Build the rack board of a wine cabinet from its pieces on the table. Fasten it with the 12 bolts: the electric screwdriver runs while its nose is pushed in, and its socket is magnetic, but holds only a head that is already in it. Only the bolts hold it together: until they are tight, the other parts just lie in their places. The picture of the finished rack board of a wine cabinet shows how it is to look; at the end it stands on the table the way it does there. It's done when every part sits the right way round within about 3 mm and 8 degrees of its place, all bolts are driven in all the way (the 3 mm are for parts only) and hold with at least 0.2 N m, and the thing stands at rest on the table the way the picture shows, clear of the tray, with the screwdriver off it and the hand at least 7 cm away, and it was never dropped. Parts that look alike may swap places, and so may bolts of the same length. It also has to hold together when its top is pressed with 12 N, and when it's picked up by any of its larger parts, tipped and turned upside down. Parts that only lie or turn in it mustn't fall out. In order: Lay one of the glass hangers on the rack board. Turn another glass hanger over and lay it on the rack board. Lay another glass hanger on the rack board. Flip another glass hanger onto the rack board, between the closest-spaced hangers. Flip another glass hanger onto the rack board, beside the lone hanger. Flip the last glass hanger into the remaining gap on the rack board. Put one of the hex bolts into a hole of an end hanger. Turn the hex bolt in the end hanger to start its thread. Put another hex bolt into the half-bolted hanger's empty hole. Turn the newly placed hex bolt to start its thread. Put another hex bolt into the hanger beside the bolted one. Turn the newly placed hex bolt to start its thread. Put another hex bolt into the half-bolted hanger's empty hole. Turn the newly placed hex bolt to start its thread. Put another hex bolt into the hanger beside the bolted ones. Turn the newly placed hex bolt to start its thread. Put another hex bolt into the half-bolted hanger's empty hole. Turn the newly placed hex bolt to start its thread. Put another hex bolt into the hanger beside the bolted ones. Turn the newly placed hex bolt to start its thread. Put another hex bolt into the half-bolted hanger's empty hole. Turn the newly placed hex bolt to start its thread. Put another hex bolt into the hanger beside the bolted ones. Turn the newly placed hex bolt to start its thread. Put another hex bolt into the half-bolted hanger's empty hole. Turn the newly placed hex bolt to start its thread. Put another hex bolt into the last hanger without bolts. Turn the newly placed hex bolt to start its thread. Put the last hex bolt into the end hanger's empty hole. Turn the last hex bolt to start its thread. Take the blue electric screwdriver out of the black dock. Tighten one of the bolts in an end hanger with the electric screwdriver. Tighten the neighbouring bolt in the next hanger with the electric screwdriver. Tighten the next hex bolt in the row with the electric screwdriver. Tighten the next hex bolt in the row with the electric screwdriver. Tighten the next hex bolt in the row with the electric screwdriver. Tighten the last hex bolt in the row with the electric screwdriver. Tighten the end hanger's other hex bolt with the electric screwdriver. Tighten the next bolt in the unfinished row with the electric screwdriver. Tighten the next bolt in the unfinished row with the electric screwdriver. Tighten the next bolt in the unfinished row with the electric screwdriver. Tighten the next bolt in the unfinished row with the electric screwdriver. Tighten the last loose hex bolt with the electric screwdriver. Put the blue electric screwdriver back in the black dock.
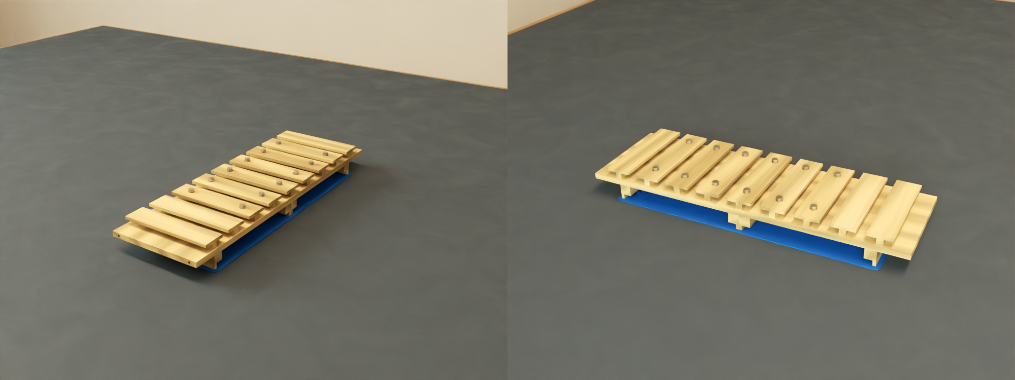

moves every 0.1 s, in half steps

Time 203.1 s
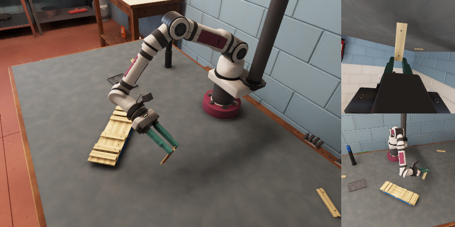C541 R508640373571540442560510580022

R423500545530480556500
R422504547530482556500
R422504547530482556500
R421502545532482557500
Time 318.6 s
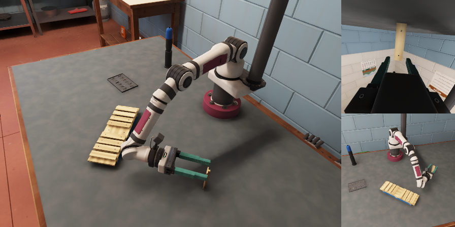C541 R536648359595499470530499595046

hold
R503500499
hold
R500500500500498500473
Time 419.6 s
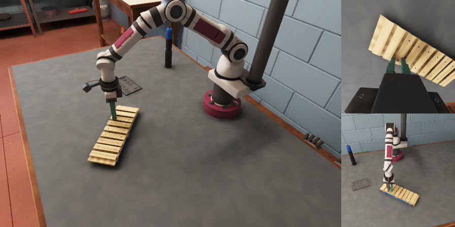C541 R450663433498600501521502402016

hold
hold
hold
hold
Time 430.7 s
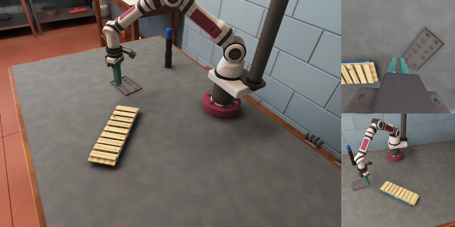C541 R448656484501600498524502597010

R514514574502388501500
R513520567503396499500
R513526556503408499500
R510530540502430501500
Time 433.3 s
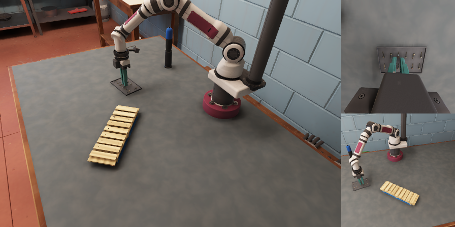C541 R451667499502600500442501581010

R500506500
R500512500
R499514497
R499512497500498500500
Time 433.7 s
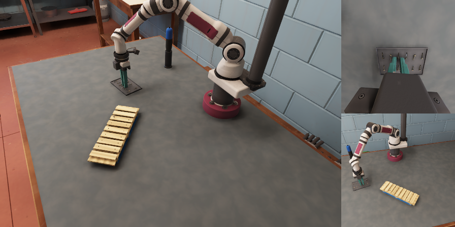C541 R451670499502600500442501581010

R500508500
R500506500
R500506500
R500506500
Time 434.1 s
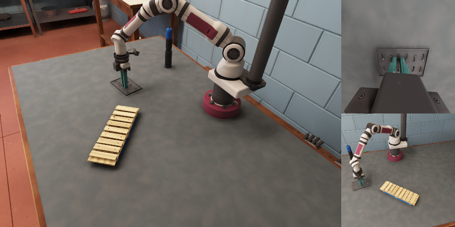C541 R451671499502600500441501581010

hold
hold
R500502500500500500490
hold
hold
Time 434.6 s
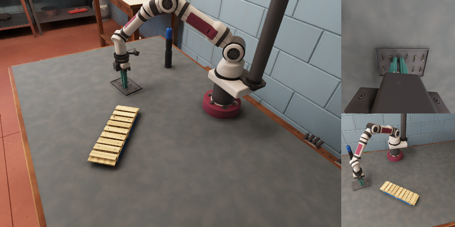C541 R451671499502600500441501581006

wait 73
R502496501
R502488501
R500474500
R501460498
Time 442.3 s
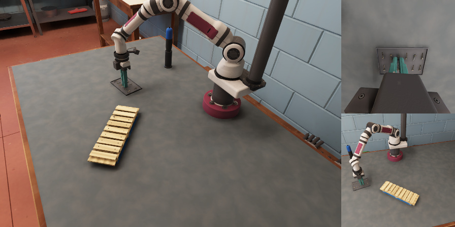C541 R451669499502600500441501581006

R502448488507496498500
R505442476517488496500
R508444458528478494500
R511452444536470490500
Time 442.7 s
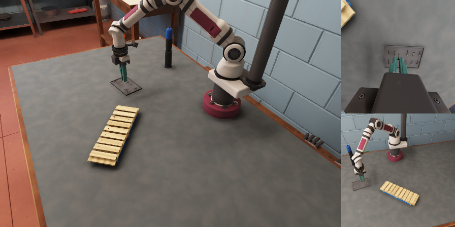C541 R452657495503599511435493576006

R513466432545462489500
R516476425550458487500
R518484419554456487500
R521492418554456487500
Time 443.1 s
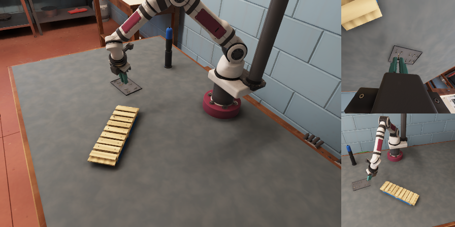C541 R455651480502589545416477549006

R518498419554456489500
R514500418554456489500
R514500418554456489500
R515498416554456489500
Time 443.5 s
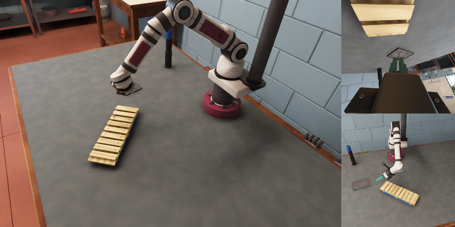C541 R458651463489565575404473510006

R515500416554456489500
R513502415554456489500
R514504420552458488500
R515508422549458489500
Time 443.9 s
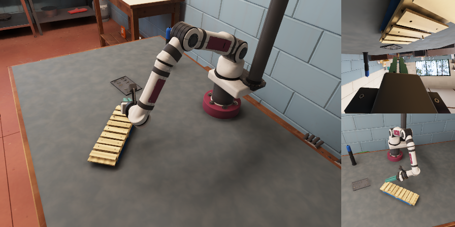C541 R461651445467535588406485471006

R514510430545462489500
R510514442540468492500
R506520462528478494500
R504524478516486498500
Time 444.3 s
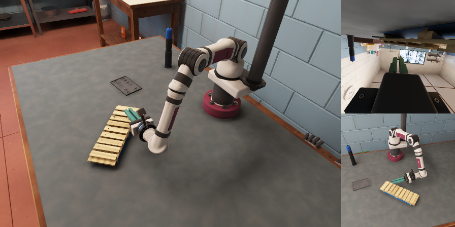C541 R464654433449513585414501448006

R502520490
R500514496501498498500
R500510500
R500508500
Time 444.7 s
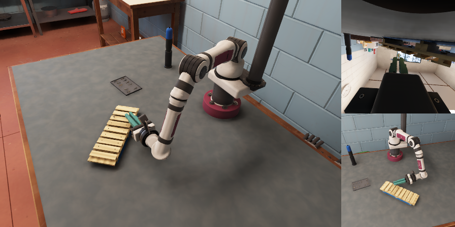C541 R464657431447511584416503446006

hold
R498502499
hold
hold
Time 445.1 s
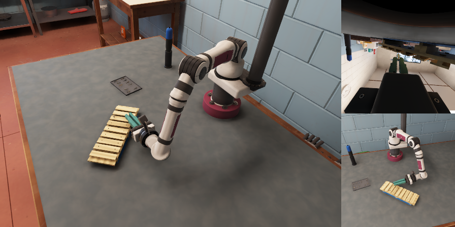C541 R464657431447512584416503446006

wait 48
R500502500
R499504502
hold
R499504502
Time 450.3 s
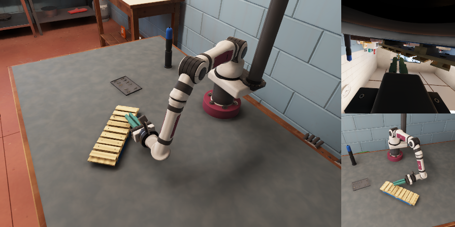C541 R464658431447512584416503446006

hold
R500504500
hold
hold
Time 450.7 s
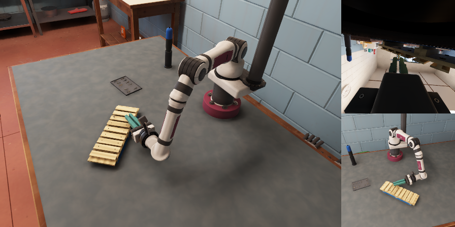C541 R464659431447512584416503446006

R500502500
R500504500
R500504500
R500504500
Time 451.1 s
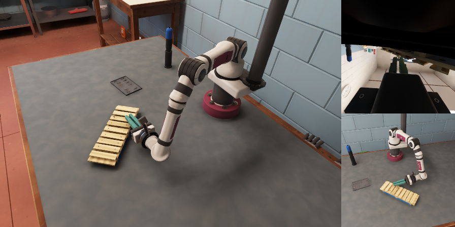C541 R464659431447512584416503446006

hold
R500504500
R500504500
R500504500
